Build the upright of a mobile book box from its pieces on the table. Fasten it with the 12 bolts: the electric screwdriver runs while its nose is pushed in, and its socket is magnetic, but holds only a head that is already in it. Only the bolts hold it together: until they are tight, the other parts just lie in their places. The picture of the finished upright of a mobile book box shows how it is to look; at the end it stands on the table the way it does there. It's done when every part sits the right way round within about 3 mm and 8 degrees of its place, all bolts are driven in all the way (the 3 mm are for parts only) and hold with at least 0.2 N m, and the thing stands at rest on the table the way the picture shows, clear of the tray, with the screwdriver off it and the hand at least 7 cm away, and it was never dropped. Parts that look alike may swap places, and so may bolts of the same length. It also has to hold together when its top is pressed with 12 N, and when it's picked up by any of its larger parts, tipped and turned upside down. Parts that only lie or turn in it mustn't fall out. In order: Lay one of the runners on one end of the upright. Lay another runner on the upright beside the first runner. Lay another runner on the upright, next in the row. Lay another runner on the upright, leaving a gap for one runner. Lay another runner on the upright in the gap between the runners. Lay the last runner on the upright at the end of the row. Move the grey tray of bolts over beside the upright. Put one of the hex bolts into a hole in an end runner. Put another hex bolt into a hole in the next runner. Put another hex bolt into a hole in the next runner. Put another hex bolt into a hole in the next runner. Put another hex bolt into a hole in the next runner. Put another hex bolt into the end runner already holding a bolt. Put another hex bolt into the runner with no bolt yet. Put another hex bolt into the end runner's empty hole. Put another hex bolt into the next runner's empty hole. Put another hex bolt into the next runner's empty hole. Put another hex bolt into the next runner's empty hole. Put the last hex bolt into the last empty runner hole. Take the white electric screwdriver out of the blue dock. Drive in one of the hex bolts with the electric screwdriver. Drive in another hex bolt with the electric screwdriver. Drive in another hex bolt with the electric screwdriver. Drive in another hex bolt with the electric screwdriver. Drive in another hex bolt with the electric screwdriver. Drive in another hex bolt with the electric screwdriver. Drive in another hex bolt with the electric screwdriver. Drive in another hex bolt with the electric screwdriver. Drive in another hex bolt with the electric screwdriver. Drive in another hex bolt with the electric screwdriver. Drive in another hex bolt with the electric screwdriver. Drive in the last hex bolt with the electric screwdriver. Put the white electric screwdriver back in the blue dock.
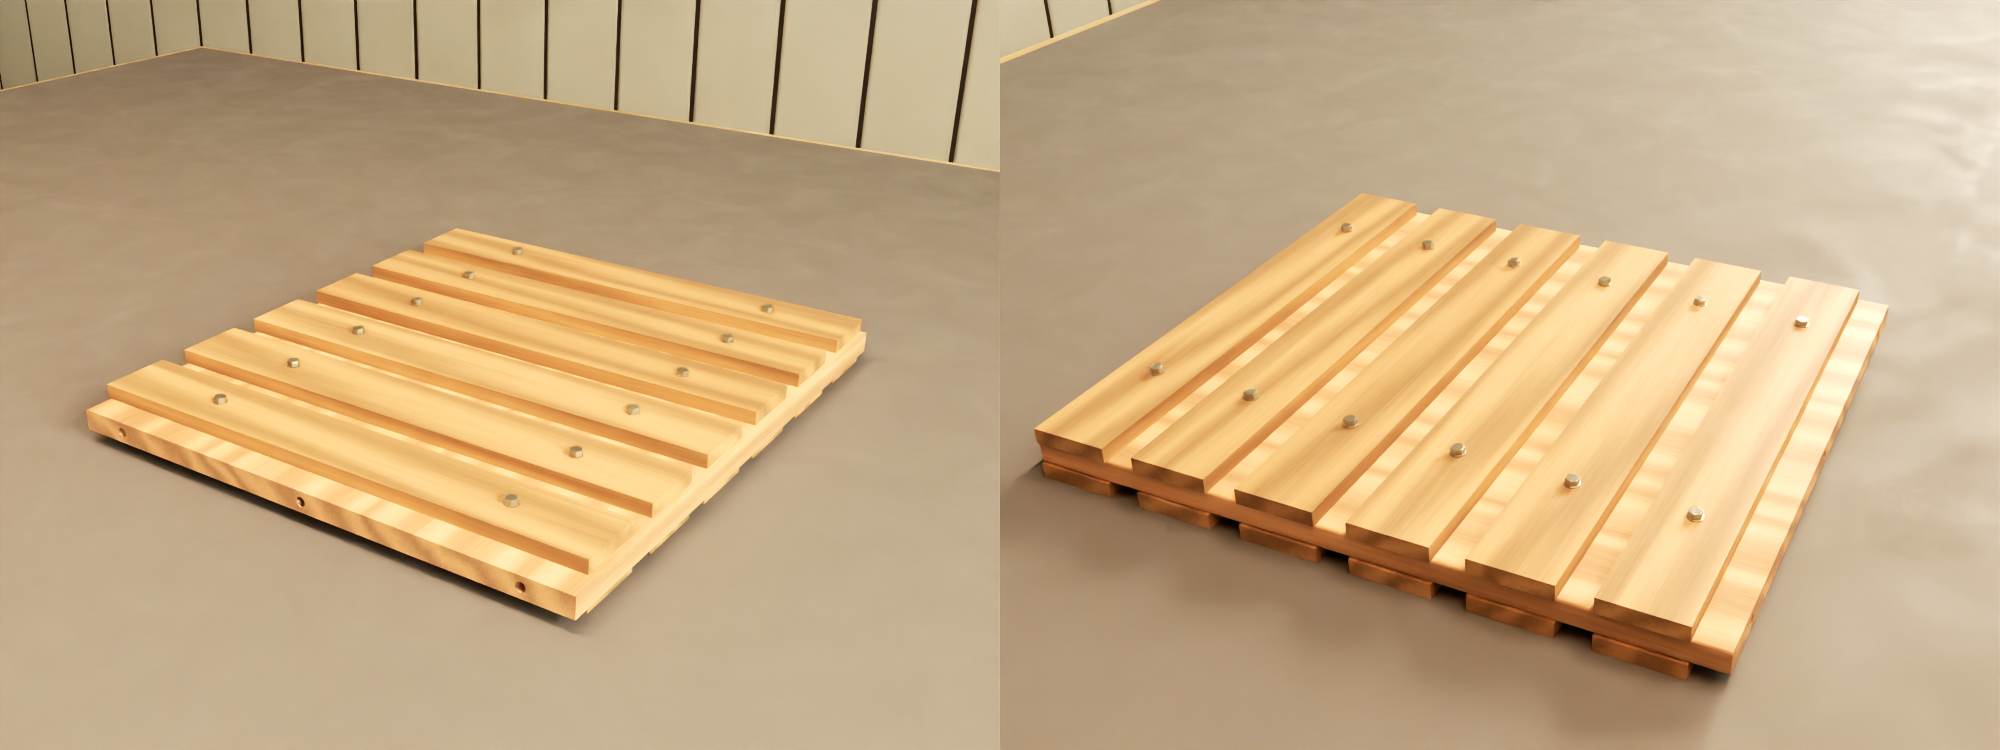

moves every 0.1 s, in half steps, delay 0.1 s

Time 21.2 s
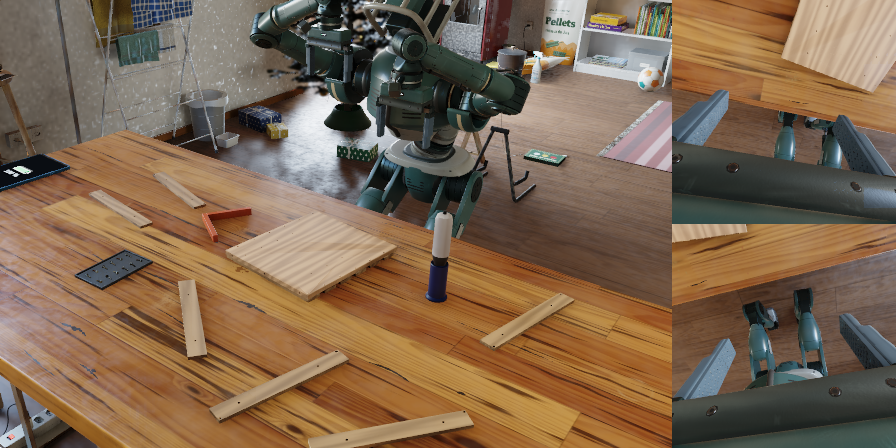C527 R494626708501600501419500559110e448604756 L538639624500600501419499558110e600616648

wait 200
B502500505
B504500515
B507500527
B510500537
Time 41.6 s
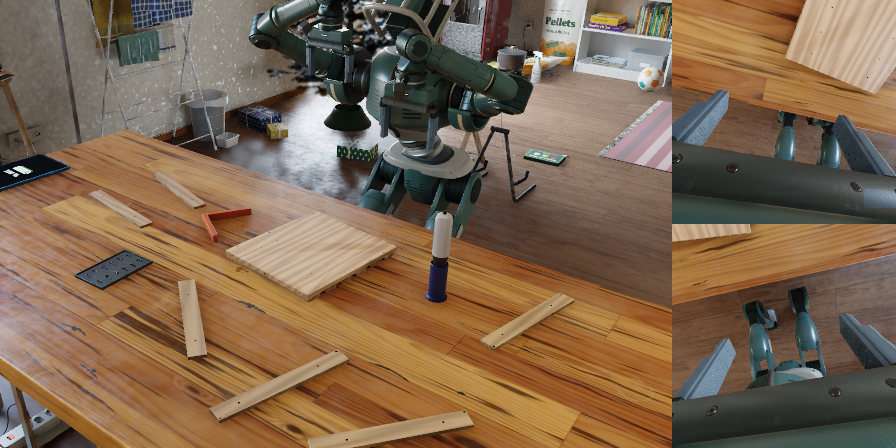C527 R495626705501600500417501556110e448604753 L541639622500600501417500556110e602616648

B513500546
B515500554
B517500562
B519500568
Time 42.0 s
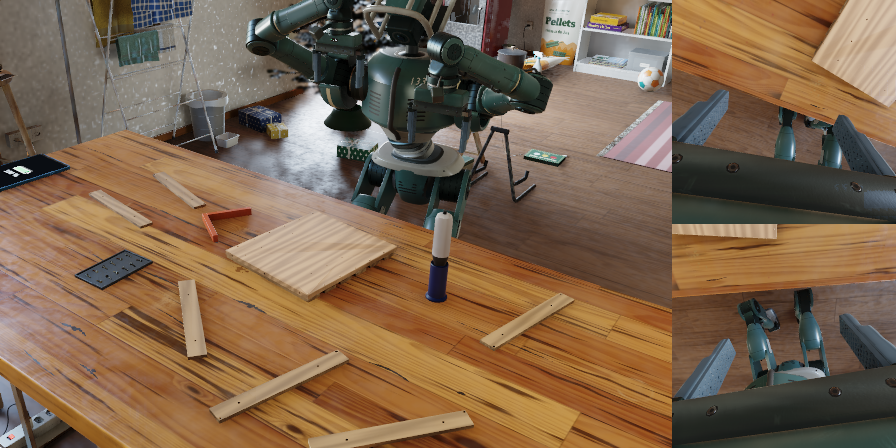C527 R501626691501600501410500543110e447604734 L559639616500600501410500543110e615616651

B520500573
B521500576
B522500578
B522500579
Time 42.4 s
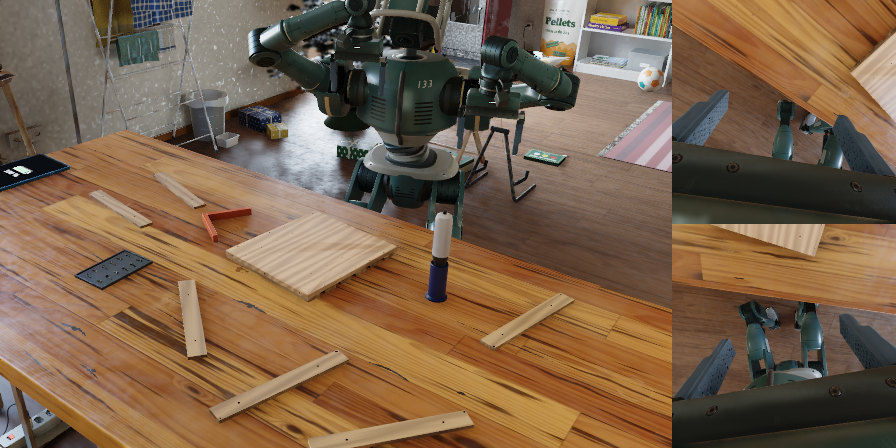C527 R514626672501600501402500522110e452604703 L588639612500600501402499521110e633616658

B522500578
B521501575
B520501571
B518500566
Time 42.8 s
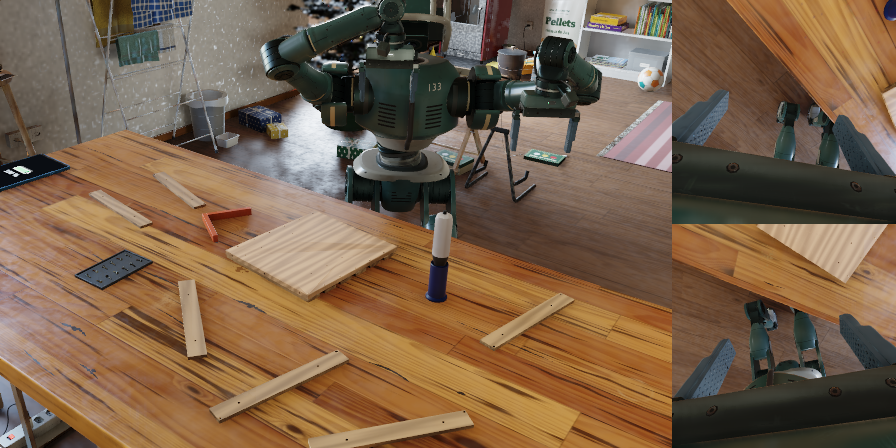C527 R532626656500600501400500499110e465604671 L617639615499600500400499498110e651616670

B516500559
B514500551
B511500542
B509500532
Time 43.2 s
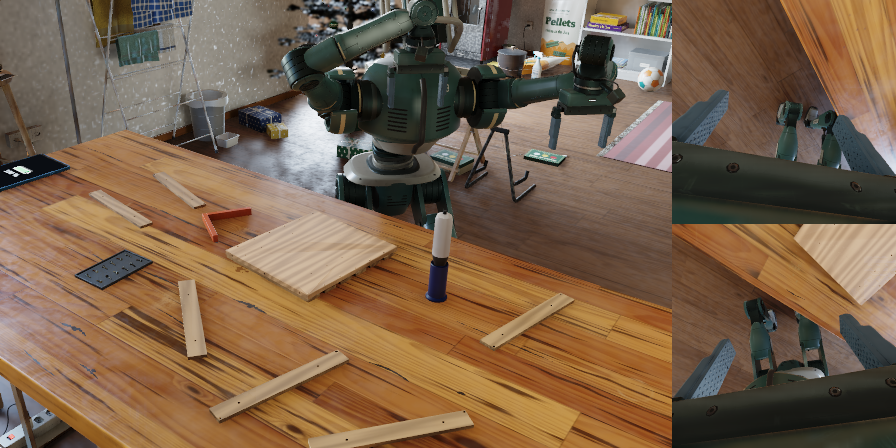C527 R547626647500600501402500482110e479604649 L639639621499600500402499481110e663616682

B506500522
B503500511
hold
hold
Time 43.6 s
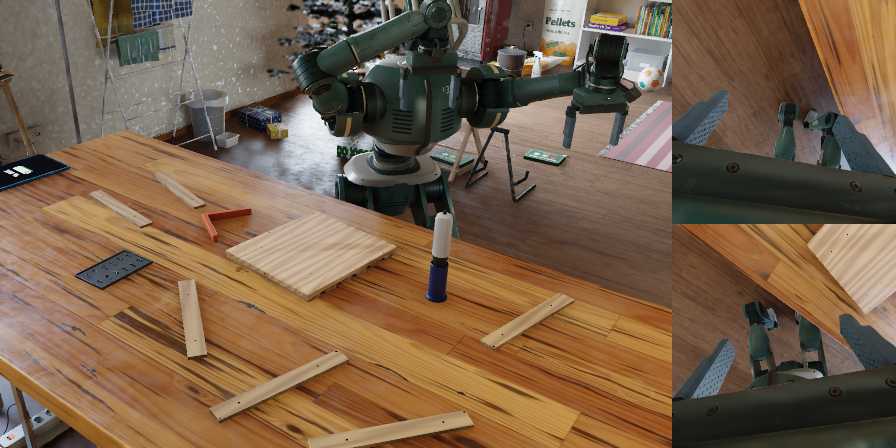C527 R553626645500600501403500476110e486604641 L645639624499600500403499476110e667616688

hold
hold
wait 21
R494500496500504500460
R479500487498514500460e471490513
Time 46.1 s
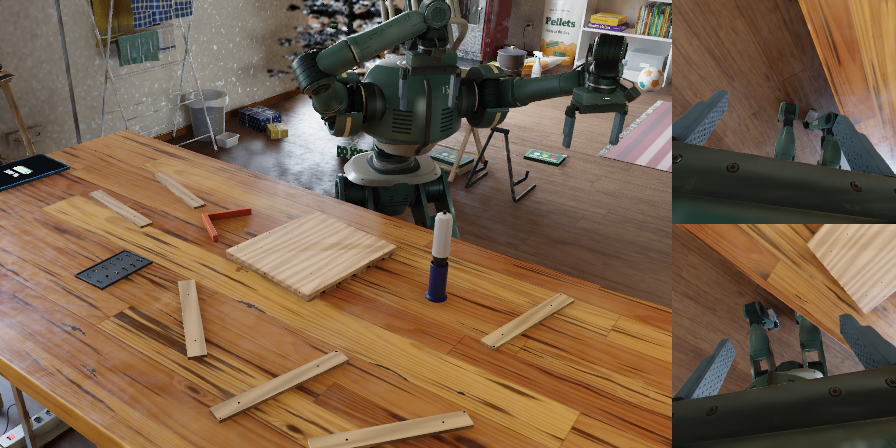C527 R552626645500600501403500476110e486604641 L645639624499600500403499476110e667616687

R457500474496528498460e445480528
R434498461494544498460e422474543
R418496454494554496464e414474554
R412492454492558496500e415474562
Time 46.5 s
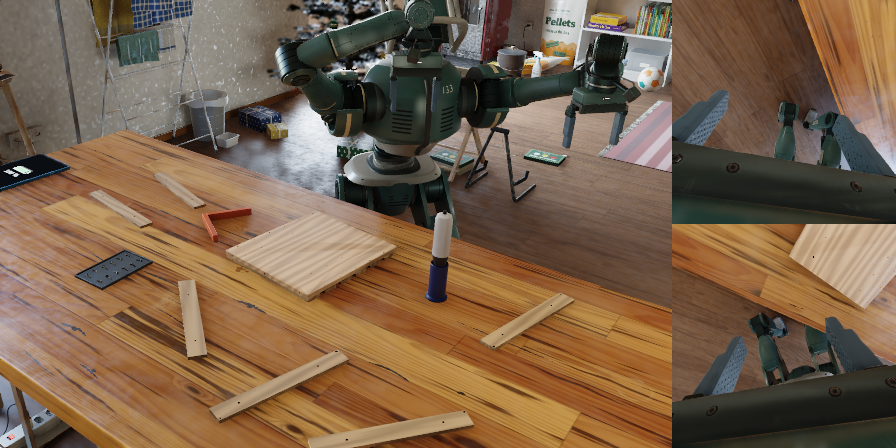C527 R542626638501600498400501502078e475601647 L645639624499600500403499476110e667616687

R410492452492560494500e425484559
R410492450492560494500
R408494448494560494500
R410494450494560492500e451522528
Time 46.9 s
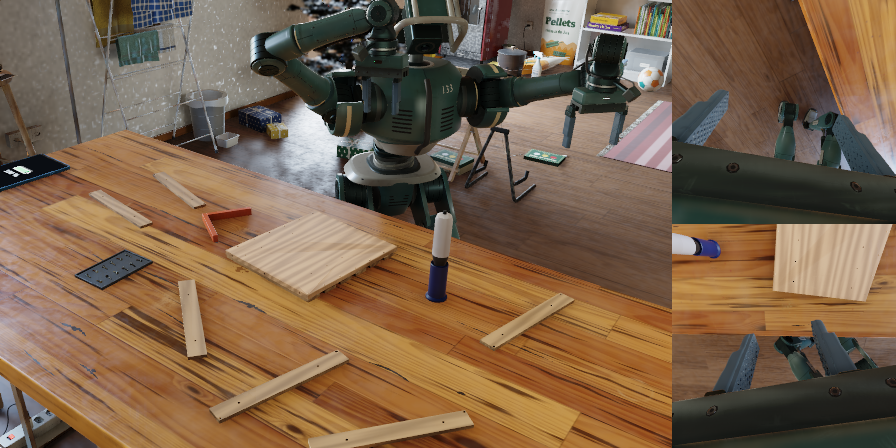C527 R522624628504600491411507545056e459598658 L645639624499600500403499476110e667616688

R412494450492560492500
R414496450492558490500
R412502448494558490500
R412510450496558490500
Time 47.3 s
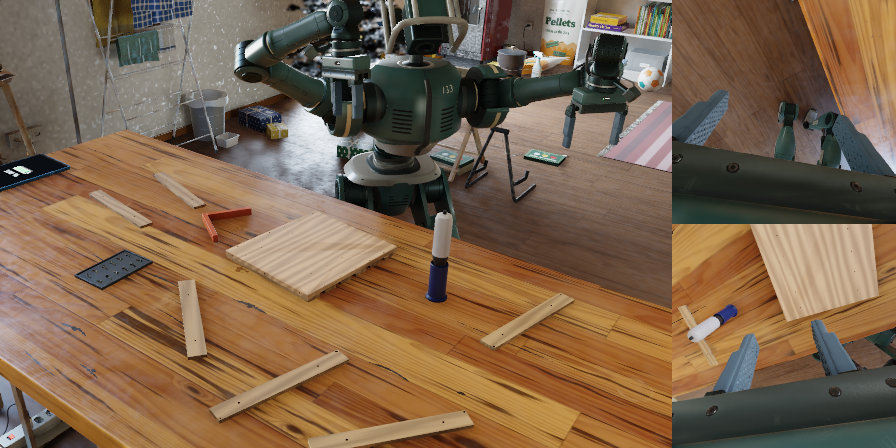C527 R503623617506599485441516579056e448604664 L645639624499600500403499476110e667616688

R414518452495558488500e467528521
R416530452495556488500
R418540454495552488500
R422552459497550488500
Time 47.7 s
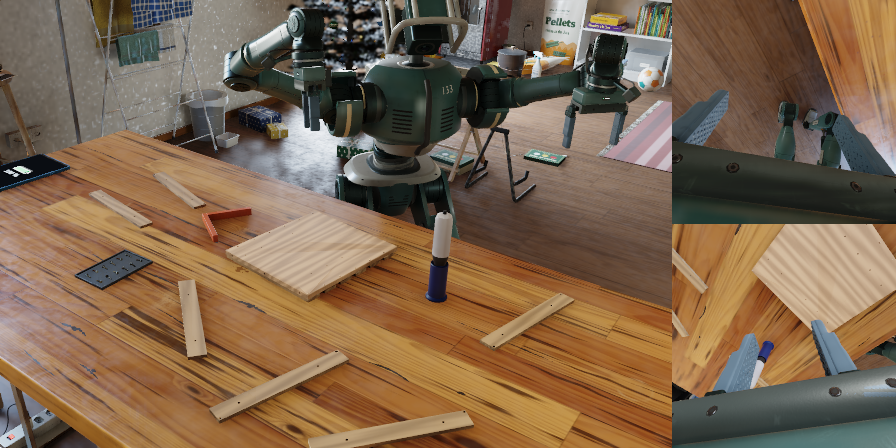C527 R484628606508597479481522596056e441611668 L645639624499600500403499476110e667617687

R428558461497548488500
R434564463497544488500
R436568463497542488500
R436568463497540488500
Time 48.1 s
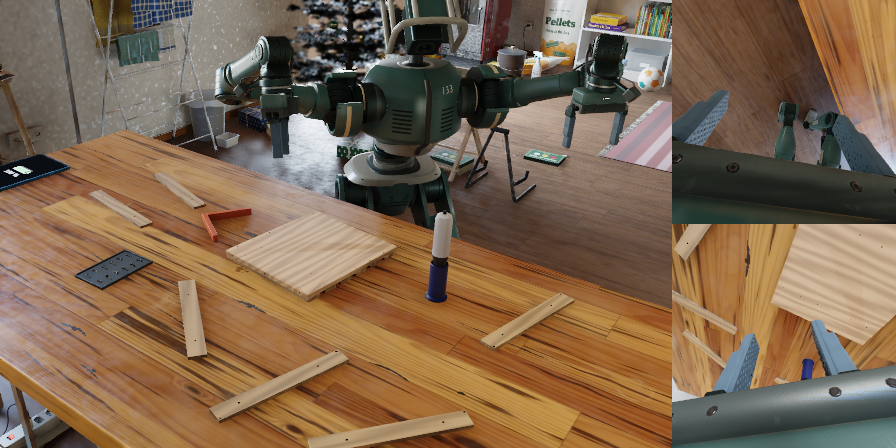C527 R469641597509596474517524595056e435621671 L645639624499600500403499476110e667616687

R436568461497540486500
R436570459497542486500
R434572459499542486500
R436570463499540486500
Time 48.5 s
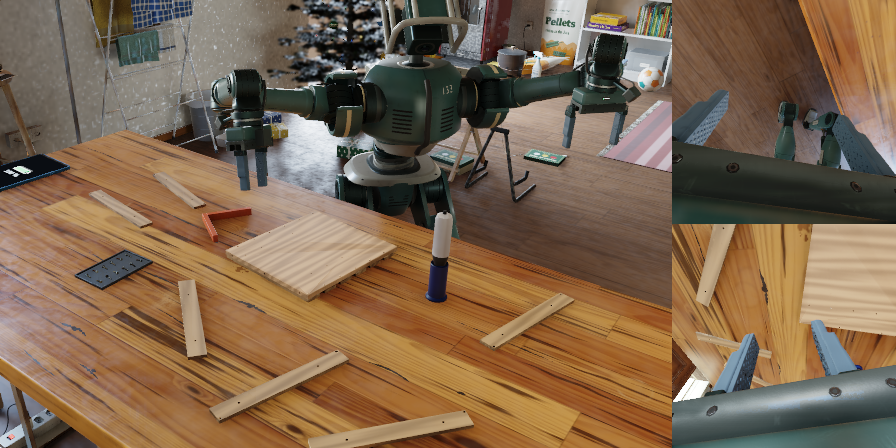C527 R455657588510595469549522584056e431629673 L645639624499600500403499476110e667616687

R435568465497540486500
R436568463497542484500
R436570461497542484500
R438570463497540484500e507504488
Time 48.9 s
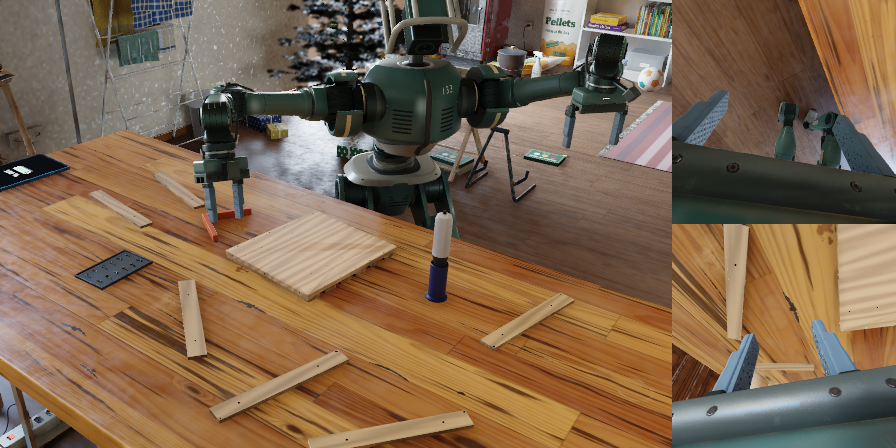C527 R439674579511593464577515562056e431634673 L645639624499600500403499476110e667616687

R437570465497540484500
R438566463497540482500
R443568466499536484500
R453564472499528488500
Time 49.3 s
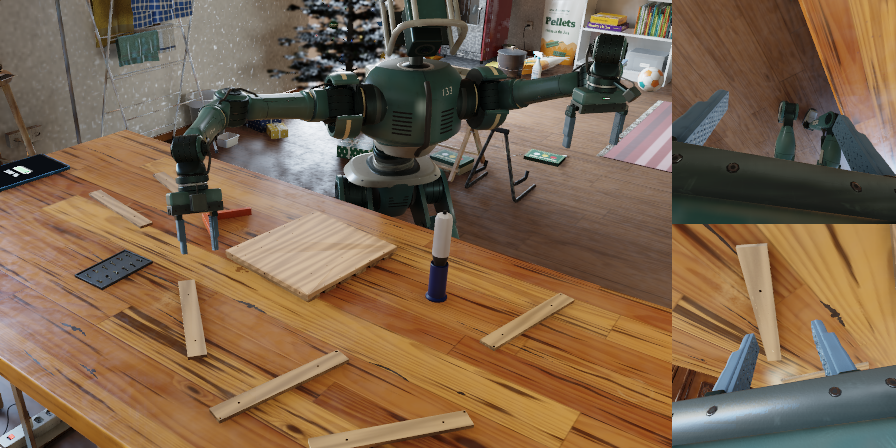C527 R427688572512591460592505539056e433635669 L645639624499600500403499476110e667617687

R469556481498520492500
R486544489498510494500
R498528496
R500512500
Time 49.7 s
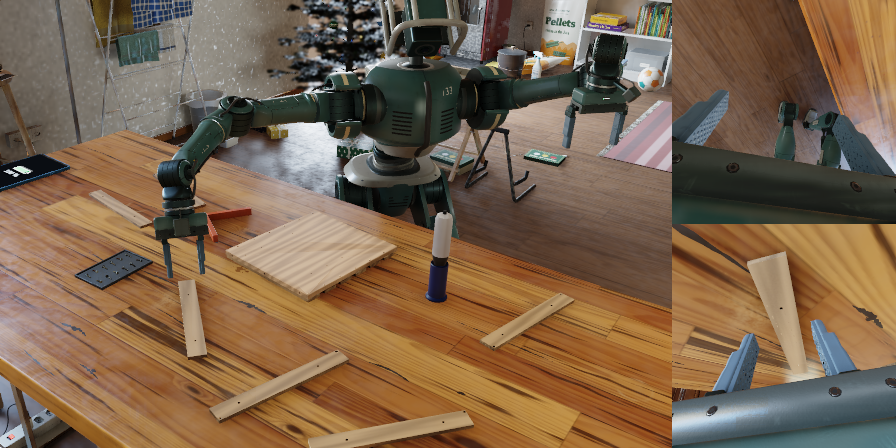C527 R421699569512590458596500528056e436638663 L645639624499600500403499476110e667617687

hold
hold
R500500498
hold
hold
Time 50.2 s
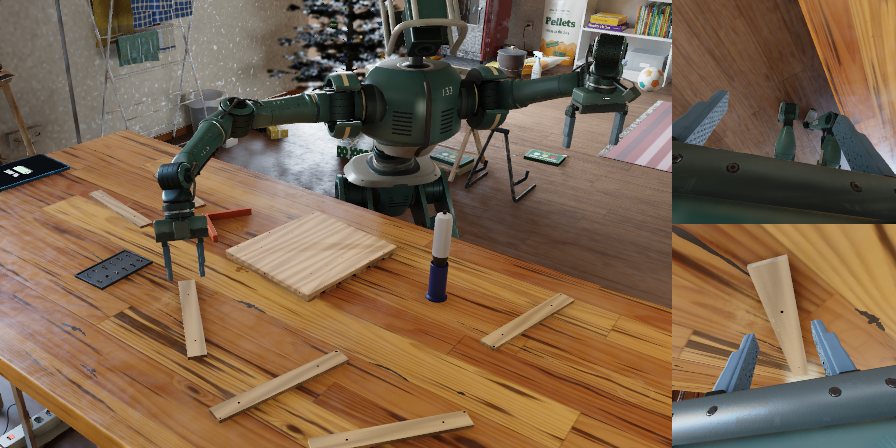C527 R421700568512590458596500528056e436639662 L645639624499600500403499476110e667617687

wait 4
R500508502
R502520502
R500530502500502500500
R500536502
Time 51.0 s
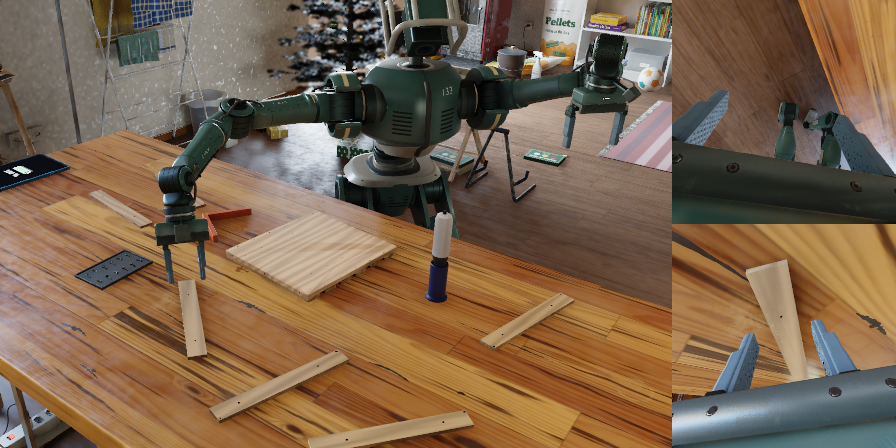C527 R421703569512590458596500528056e436639662 L645639624499600500403499476110e667617687

R500534500
R500528500
R500518500
hold
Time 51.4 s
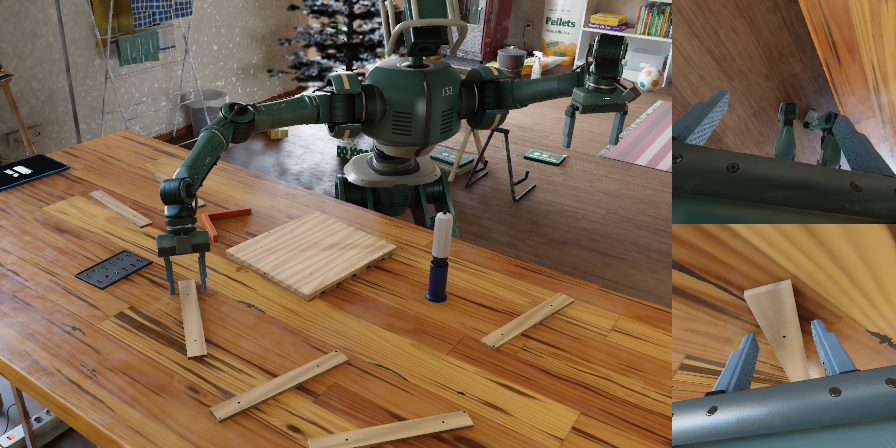C527 R421709569512590458596500527056e437642662 L645639624499600500403499476110e667617687

hold
R500498500500500500460
R500500500500500500460
R500500500500500500460
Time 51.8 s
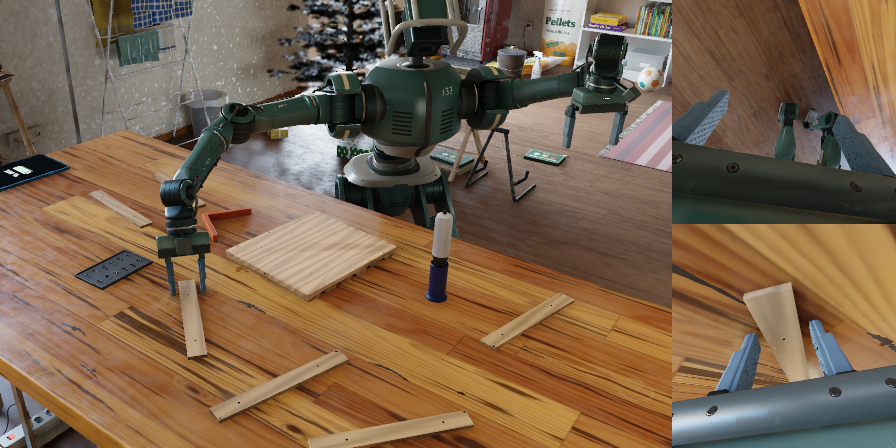C527 R421710569512590458596500527048e437642662 L645639624499600500403499476110e667617687

R500500500500500500460
R500500500500500500464
hold
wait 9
R500490500
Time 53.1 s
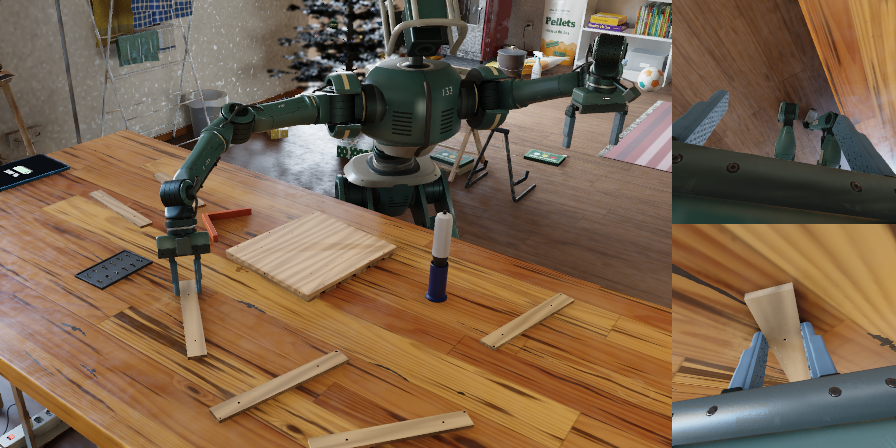C527 R421710569512590458596500527035e437642662 L645639624499600500403499476110e667617687

R500472500
R504450502500496502500
R508426506502486508500
R512410507503476514500
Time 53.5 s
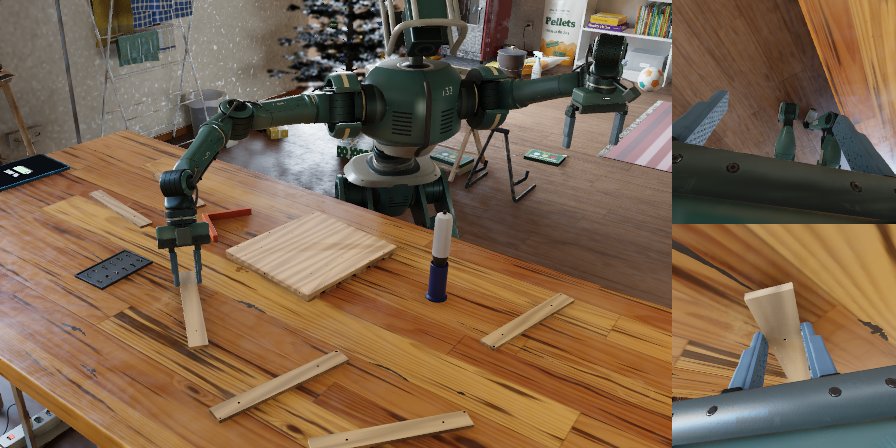C527 R422702569511590459596501530035e436640663 L645639624499600500403499476110e667617687

R514404505503466518500
R516404505505458522500
R518400509507456522500e512458493
R521402513507454522500
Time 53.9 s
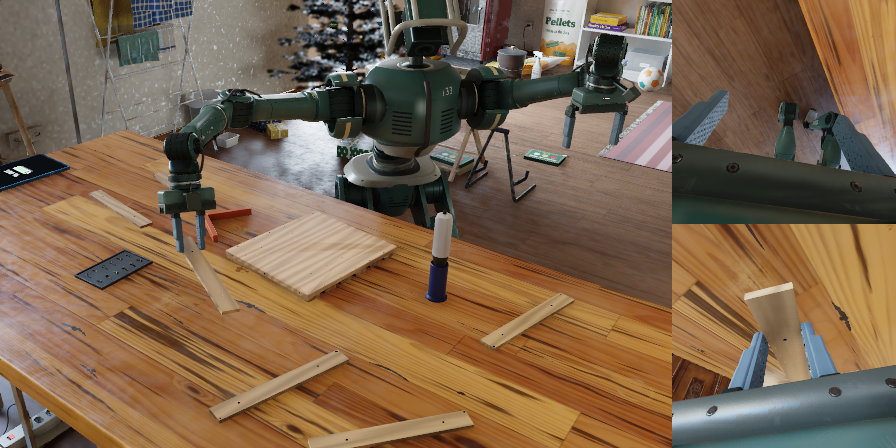C527 R425681571508593464583514554035e436634664 L645639624499600500403500476110e667617687

R529408515507450524500
R537422520509446524500
R551440526511444524500
R563460533511442522500
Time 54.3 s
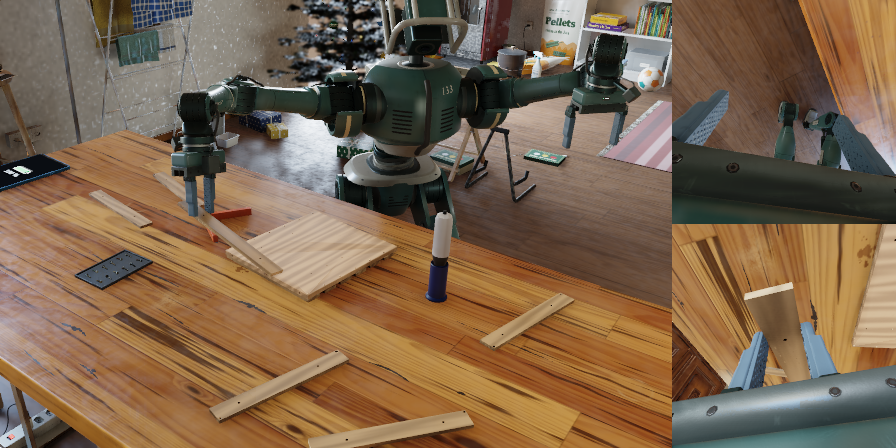C527 R431662575503596472553522582035e438625663 L645639624499600500403499476110e667617687

R572474539511442520500e497484516
R578486543513442519500
R582494544515442519500
R584500542515442517500
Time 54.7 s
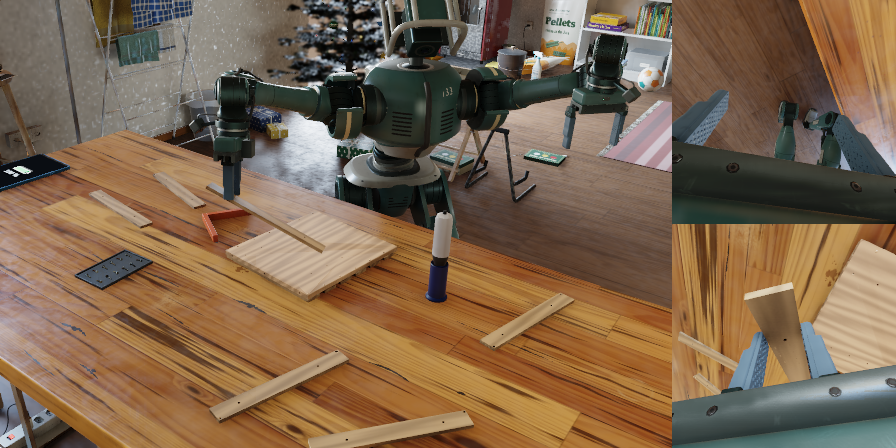C527 R447657584497598481508519598035e438622666 L645639624499600500403499476110e667617687

R584502542515440515500
R584502544517440513500
R584502546519440513500e512482491
R582504546520442511500
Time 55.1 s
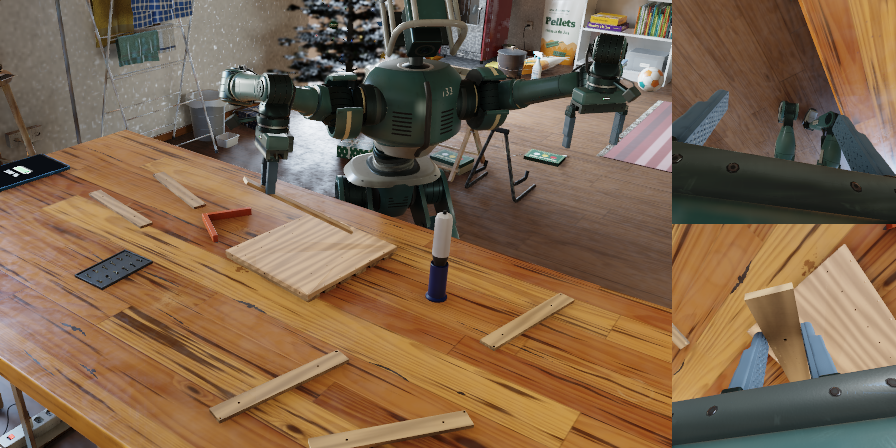C527 R465657594492599490463506593035e439620665 L645639624499600500403500476110e667617687

R584500544520442509500
R584500544520442509500
R584498542520442507500e533474477
R582498542522440505500
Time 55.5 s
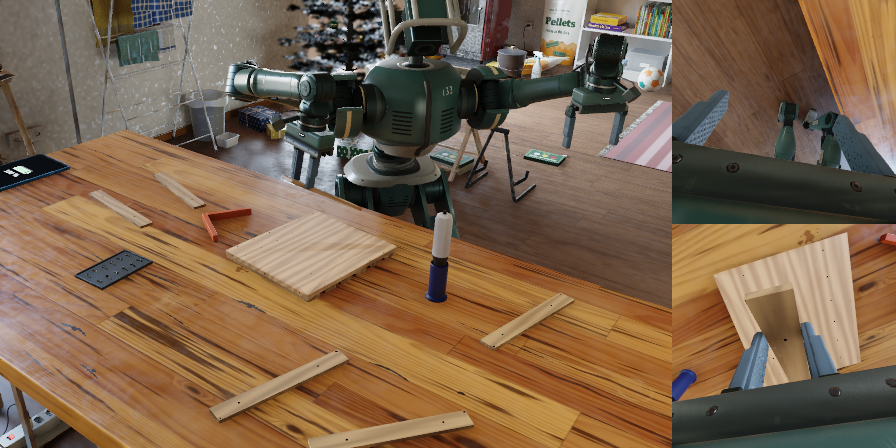C527 R483657604485599500426489567035e444616661 L645639624499600500403499476110e667617687

R582498542524440505500
R580502541524442503500
R578506541524444501500
R574516539524444499500e545488470
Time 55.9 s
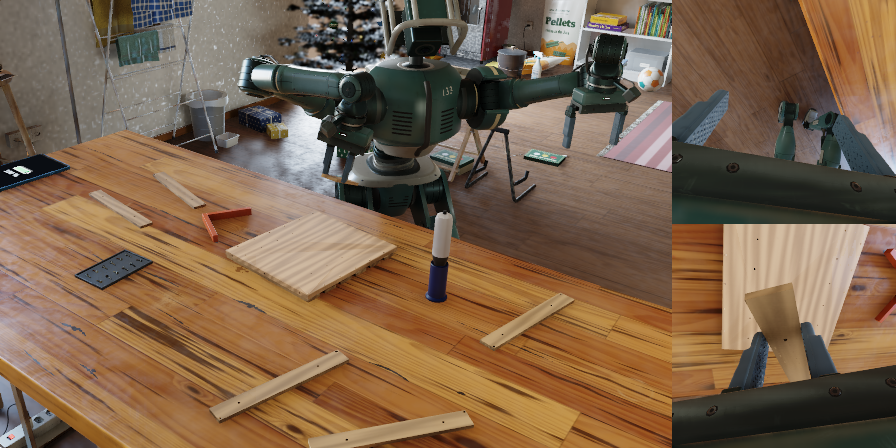C527 R501657613480598509406478525035e452611655 L645639624499600500403499476110e667617687

R567528535526442499500
R555546530526442497500
R545562526526444495500
R535578522528446495500e531528467
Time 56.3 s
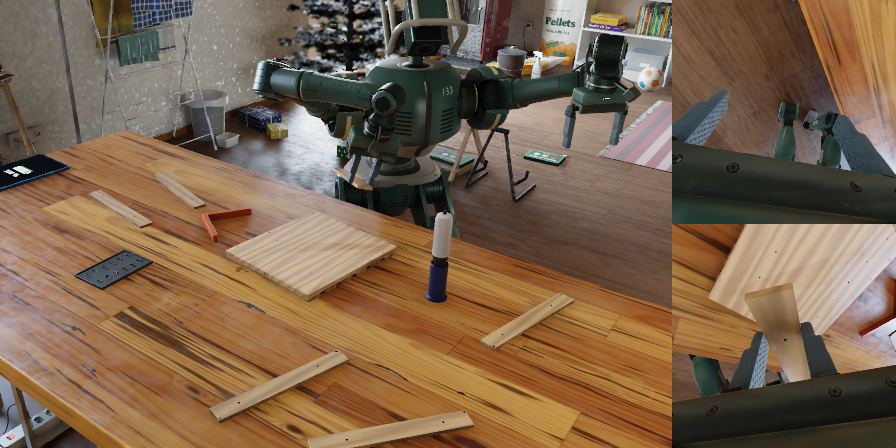C527 R514665620475595518405479478035e462611648 L645639624499600500403499476110e667617687

R529588515528446495500
R525594513526448493500
R519594513524454491500
R514586511520464493500
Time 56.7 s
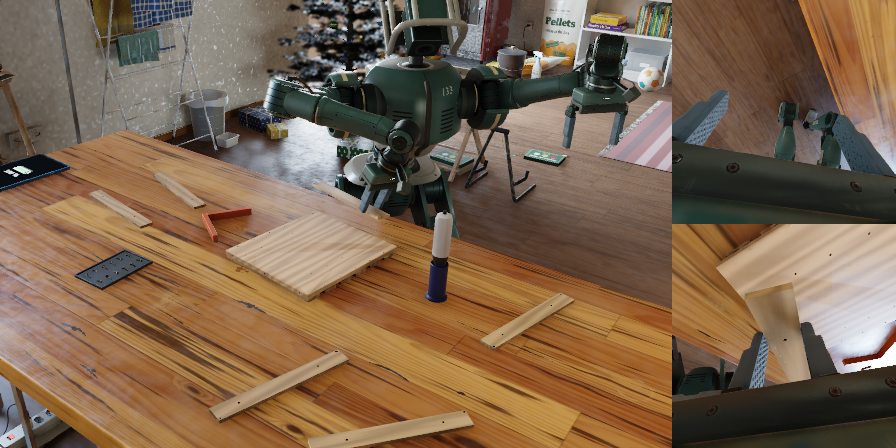C527 R521687624469591527423493436035e470622639 L645639624499600500403499476110e667617687

R508576506514476497500e519534483
R504562504506486498500
R502546504502494498500
R500528502
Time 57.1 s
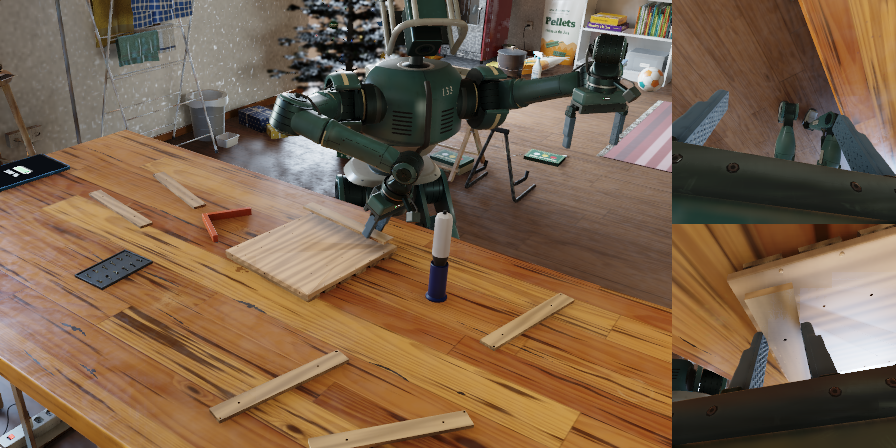C527 R522701625468590529432499427035e473629636 L645639624499600500403499476110e667617687

R500512500
hold
hold
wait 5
R500500500502500500500
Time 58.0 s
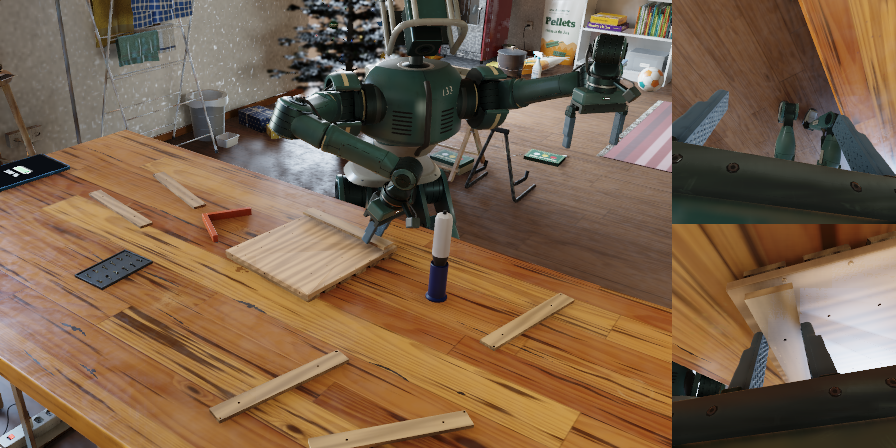C527 R522703625468590529432499427035e473630636 L645639624499600500403499476110e667617687

R500504500
R502508500502500500500
R502510498
R502508498
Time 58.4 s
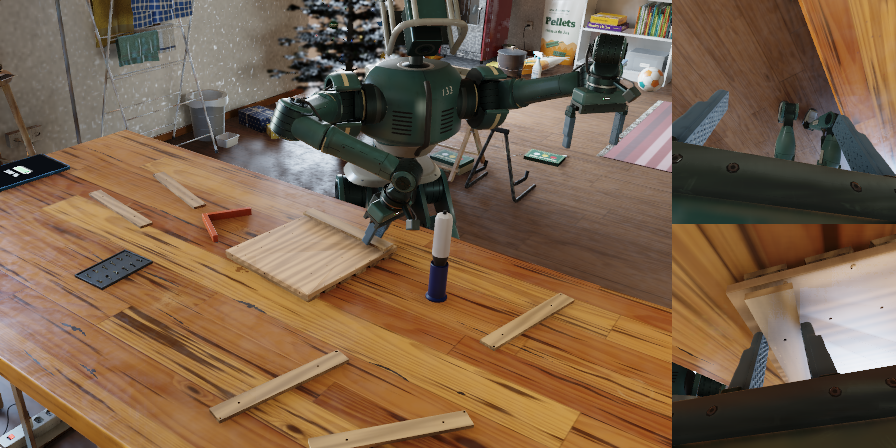C527 R522704625468590530432500427035e473630636 L645639624499600500403499476110e667617687

R500506500
R500504500
R500504500
R500504500
R500504500
